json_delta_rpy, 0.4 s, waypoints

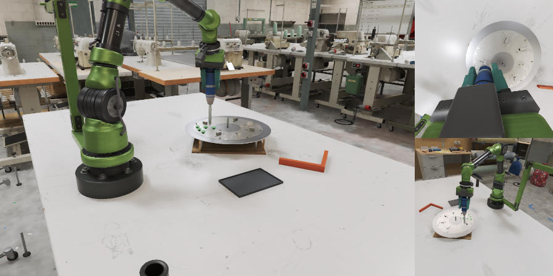R 419 156 199, 17 19 -97, 74 -67 0, 37. Camera -172 -743 401, 51 79 -35, 84 -54 1

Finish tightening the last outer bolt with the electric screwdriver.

{"arm": {"position": {"x": -0.3, "y": -0.7, "z": 3.4}, "grip": 0.01}}
